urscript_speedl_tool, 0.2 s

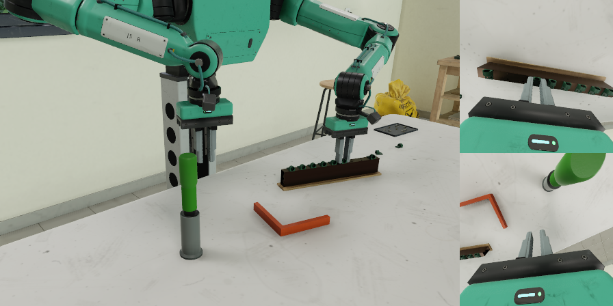R -52 330 822, 0 100 0, -94 0 -34, 15. L 324 436 1078, 0 100 1, -94 0 -33, 15. Base. Camera 500, 0 36 93, 100 0 0

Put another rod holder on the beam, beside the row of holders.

speedl(in_tool([0.000, 0.000, 0.000, 0.00, 0.00, 0.00]), a=5) # right
rq_move(219) # right
speedl(in_tool([0.000, 0.000, 0.000, 0.00, 0.00, 0.00]), a=5) # left
rq_move(255) # left
set_base([0.000, 0.000, 0.00])
